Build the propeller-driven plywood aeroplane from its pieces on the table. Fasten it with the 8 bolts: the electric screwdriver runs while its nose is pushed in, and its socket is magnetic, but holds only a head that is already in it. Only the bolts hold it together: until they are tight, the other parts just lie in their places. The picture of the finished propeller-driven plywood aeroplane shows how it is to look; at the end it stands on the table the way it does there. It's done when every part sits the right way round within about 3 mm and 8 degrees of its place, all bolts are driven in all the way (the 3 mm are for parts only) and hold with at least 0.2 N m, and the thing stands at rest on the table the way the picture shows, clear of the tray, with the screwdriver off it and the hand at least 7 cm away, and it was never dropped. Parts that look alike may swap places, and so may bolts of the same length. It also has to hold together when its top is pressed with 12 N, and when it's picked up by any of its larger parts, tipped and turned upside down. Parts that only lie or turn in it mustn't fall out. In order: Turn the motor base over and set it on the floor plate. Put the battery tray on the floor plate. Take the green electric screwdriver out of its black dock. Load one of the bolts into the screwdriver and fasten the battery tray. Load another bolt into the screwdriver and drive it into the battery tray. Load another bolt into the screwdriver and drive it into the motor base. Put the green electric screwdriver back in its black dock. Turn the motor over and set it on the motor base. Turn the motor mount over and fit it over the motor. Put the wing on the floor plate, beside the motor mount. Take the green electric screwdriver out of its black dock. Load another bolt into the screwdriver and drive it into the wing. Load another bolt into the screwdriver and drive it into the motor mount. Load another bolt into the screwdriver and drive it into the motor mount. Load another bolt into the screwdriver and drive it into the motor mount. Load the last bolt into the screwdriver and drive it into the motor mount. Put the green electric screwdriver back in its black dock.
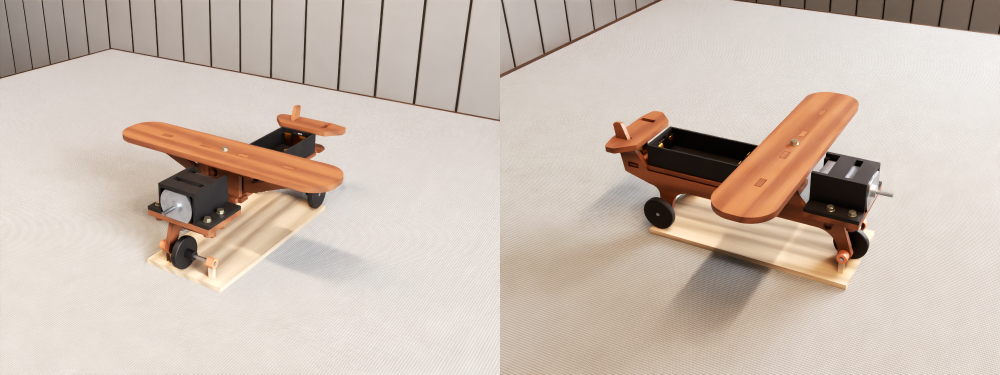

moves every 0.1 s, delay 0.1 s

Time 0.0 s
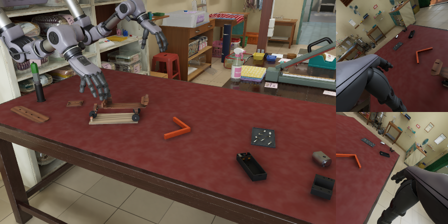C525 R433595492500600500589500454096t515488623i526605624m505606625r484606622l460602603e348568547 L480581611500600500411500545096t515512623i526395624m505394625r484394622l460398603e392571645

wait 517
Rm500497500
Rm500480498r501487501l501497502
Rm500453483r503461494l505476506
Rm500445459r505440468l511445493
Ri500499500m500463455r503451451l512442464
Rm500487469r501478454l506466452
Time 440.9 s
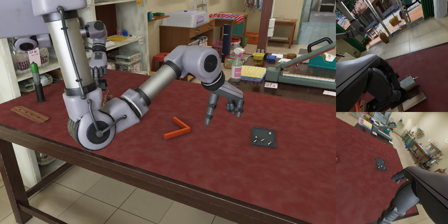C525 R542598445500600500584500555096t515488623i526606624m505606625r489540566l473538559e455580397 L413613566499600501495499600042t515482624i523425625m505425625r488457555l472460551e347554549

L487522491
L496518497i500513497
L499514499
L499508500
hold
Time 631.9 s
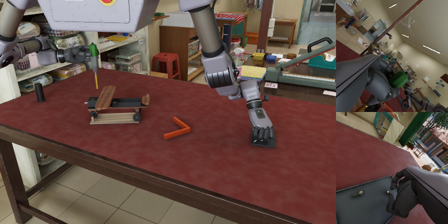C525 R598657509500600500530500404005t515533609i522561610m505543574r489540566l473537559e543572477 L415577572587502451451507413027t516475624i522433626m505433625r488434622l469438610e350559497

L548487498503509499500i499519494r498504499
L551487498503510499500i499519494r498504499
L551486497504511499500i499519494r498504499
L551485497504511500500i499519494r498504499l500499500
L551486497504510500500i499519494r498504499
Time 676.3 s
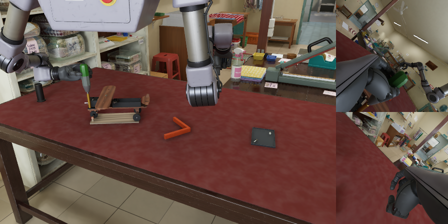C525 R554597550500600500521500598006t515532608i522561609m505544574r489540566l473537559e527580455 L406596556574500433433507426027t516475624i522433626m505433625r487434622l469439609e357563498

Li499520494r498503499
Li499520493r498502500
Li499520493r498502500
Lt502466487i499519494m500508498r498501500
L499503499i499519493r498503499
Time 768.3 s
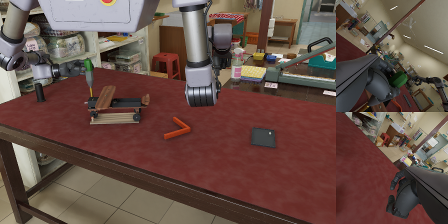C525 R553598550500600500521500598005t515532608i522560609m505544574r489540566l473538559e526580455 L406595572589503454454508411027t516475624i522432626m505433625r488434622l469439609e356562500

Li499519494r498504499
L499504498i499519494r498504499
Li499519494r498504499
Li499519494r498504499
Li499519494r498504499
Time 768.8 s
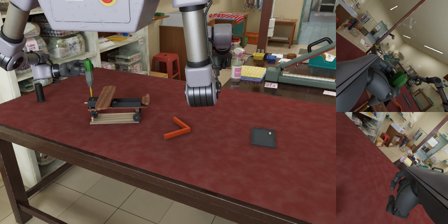C525 R553598550500600500521500598005t515532608i522560609m505544574r489540566l473538559e526580455 L406595572589503454454508411027t516475624i522432626m505433625r488434622l469439609e356562500

Li499519494r498504499
L500504499i499519494r498504499
Lt501468488i499519494r498504499
Li499519494r498504499
Li499519494r498504499
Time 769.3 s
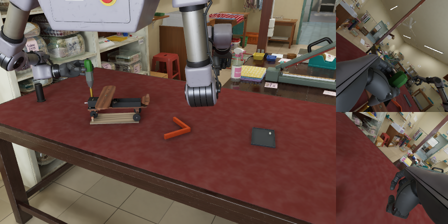C525 R553598550500600500521500598005t515532608i522560609m505544574r489540566l473538559e526580455 L406596572589503454454508411027t516475624i522432626m505433625r488434622l469439609e356562501

Li499519494r498504499
L500504499i499519494r498504499
Li499519494r498504499
Li499519494r498504499
Li499519494r498504499
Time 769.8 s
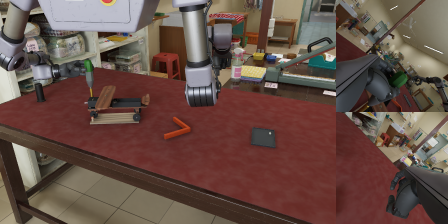C525 R553598550500600500521500598005t515532608i522560609m505544574r489540566l473538559e526580455 L406596572589503454454507411027t516475624i522432626m505433625r488434622l469439609e356562501

L499504498t500468488i499519494r498504499
Li499519494r498504499
Li499519494r498504499
Li499519494r498504499
L500504499i499519494r498504499
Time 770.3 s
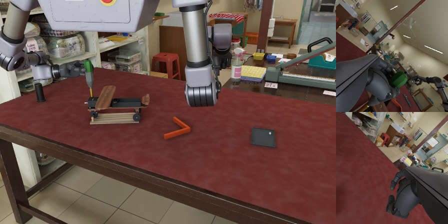C525 R553598550500600500521500598005t515532608i522560609m505544574r489540566l473538559e526580455 L406596572589503454454507411027t516475624i522432626m505433625r488434622l469439609e356562501

Li499519494r498504499
Li500518495r498502499
Li500518494r498503499
Li500519494m500510496r498503499
Li499519494r498503499
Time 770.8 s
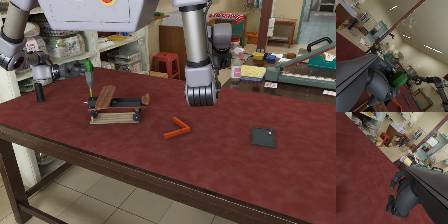C525 R553598550500600500521500598005t515532608i522560609m505544574r489540566l473538559e526580455 L406596572589503454454507411027t516475624i522432626m505433625r488434622l469439609e357562501

Li499519494r498503499
Li499519494r498503499
Li499519494r498503499
Li499519494r498503499
Li499519494r498503499
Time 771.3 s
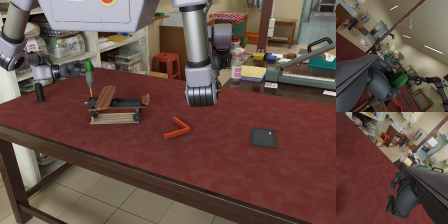C525 R553598550500600500521500598005t515532608i522560609m505544574r489540566l473538559e526580455 L406596572589503454454507411027t516475624i522432626m505433625r488434621l469439609e357562501

Li499519494r498503499
Li499519494r498503499
Li499519494r498503499
Li499519494r498503499
Li499519494r498503499
Li499519494r498503499
Lt500468488i499519494r498503499
L500501498i499519494r498503500
L500499498i499519494r498502500
L500497499i499519494r498503499
L500496499i499519494r498504499
L500495500i499519494r498504499
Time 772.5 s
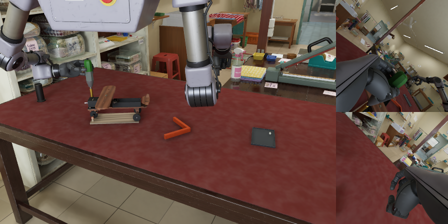C525 R553598550500600500521500598005t515532608i522560609m505544574r489540566l473538559e526580455 L406595572589503454454507411027t515475624i522432626m505433625r487434622l469439609e356562500

L500495500i499519494r498503499
L500492502i499519494r498504499
L500491502i499519494r498504499
L500492501t504468488i500518494r498505499l500501500
L500493500t505468488i500517494r498505499
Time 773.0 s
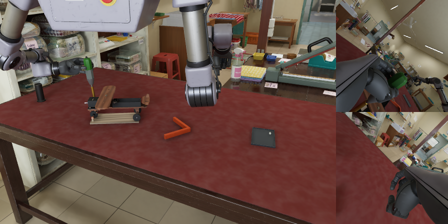C525 R554598550500600500521500598005t515532608i522560609m505544574r489540566l473538559e526580455 L406592572589503454454507411027t512475624i522433626m505433625r487432622l469438610e354561499

L500493500i500517494r498505499
L499494500t506467488i500517494r498505499
L499496500i500517495r498505499
L500498500t506467488i500517495r498505499
Li500517495r498505499l499500500
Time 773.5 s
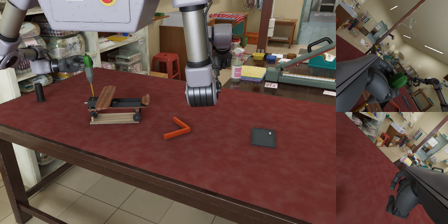C525 R553598550500600500521500598005t515532608i522560609m505544574r489540566l473538559e526580455 L406589572589503454454507411027t513475624i522433626m505433625r487433622l469438610e352560498

Li500518494r498505499l499500500
Li500518494r498505499
Lt506467488i500518494r498505499
Li500518494r498505499
Li500518494r498505499
Li500518494r498504499
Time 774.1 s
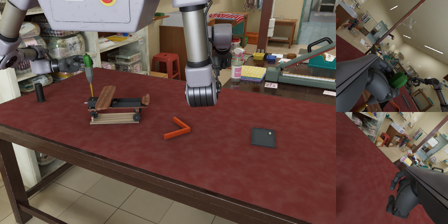C525 R553598550500600500521500598005t515532608i522560609m505544574r489540566l473538559e526580455 L406589572589503454454507411027t514475624i522433626m505433625r487433622l469438610e352560498

Li500518494r498504499
Li500518494r498504499
Li500518494r498504499
Li500518494r498504499
Lt506467488i500518494r498504499
Li500518494r498504499
Li500518494r498504499
Li500518494r498504499
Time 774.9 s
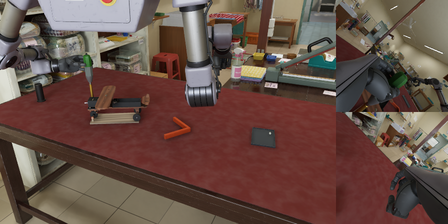C525 R553598550500600500521500598005t515532608i522560609m505544574r489540566l473538559e526580455 L406589572589503454454507411027t515476624i522433626m505433625r488434622l469438610e352560498

Li500518494r498504499
Li500518494r498504499
Li500518494r498503499
Li500518494r498503499
Li500518494r498503499
Li500518494r498503499
Li500518494r498503499
Li500518494r498503499
Li500518494r498503499
Li500518494r498503500
Li500518494r498502500
Li500518494r498503499
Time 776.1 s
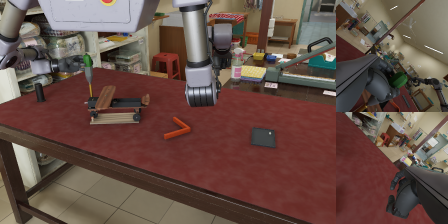C525 R553598550500600500521500598005t515532608i522560609m505544574r489540566l473538559e526580455 L406589572589503454454507411027t515476624i522433626m505433625r488434621l469438610e352560498

Li500518494r498504499
Li500518494r498503499
Li500518494r498503499
Li500518494r498503499
Li500518494r498503499
Li500518494r498502500
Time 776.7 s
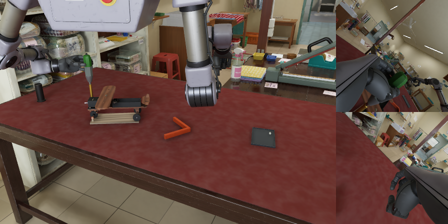C525 R553598550500600500521500598005t515532608i522560609m505544574r489540566l473538559e526580455 L406589572589503454454507411027t515476624i522433626m505433625r488434621l469438610e352560498

Li500518494r498502500
Li500518494r498503499
Li500518494r498504499
Li500518494r498503499
Li500518494r498503499
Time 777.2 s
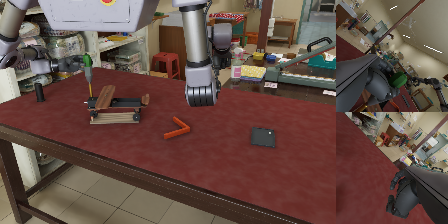C525 R553598550500600500521500598005t515532608i522560609m505544574r489540566l473538559e526580455 L406589572589503454454507411027t515476624i522433626m505433625r488434621l469438610e352560498

Li500518494r498503499
Li500518494r498502500
Li500518494r498502500
Li500518494r498503499
Li500518494r498503499
Li500518494r498503499
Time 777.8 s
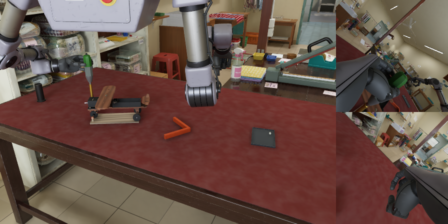C525 R553598550500600500521500598005t515532608i522560609m505544574r489540566l473538559e526580455 L406589572589503454454507411027t515476624i522433626m505433625r488434621l469438610e352560498

Li500518494r498502500
Li500518494r498502500
Li500518494r498503499
Li500518494r498503499
Li500518494r498503499
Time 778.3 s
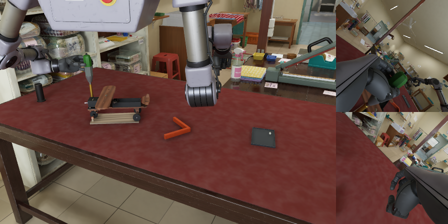C525 R553598550500600500521500598005t515532608i522560609m505544574r489540566l473538559e526580455 L406589572589503454454507411027t515476624i522433626m505433625r488434622l469438610e352560498

Li500518494r498502500
Li500518494r498502500
Li500518494r498503499
Li500518494r498504499
Li500518494r498503499
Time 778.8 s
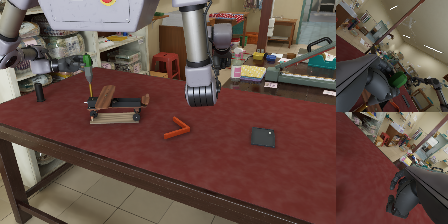C525 R553598550500600500521500598005t515532608i522560609m505544574r489540566l473538559e526580455 L406589572589503454454507411027t515476624i522433626m505433625r488434622l469438610e352560498

Li500518494m500509497r498503499
Li500518494r498503499
Li500518494r498502500
Li500518494r498502500
Li500518494r498503499
Li500518494r498504499
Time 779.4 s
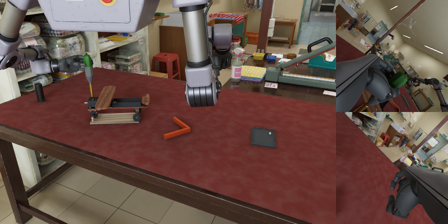C525 R553598550500600500521500598005t515532608i522560609m505544574r489540566l473538559e526580455 L406589572589503454454507411027t515475624i522433626m505433625r487434622l469438610e352560498

Li500518494r498503499
Li500518494r498503499
Li500518494r498503499
Li500518494r498503500
Li500518494r498502500
Li500518494r498503499
Li500518494r498504499
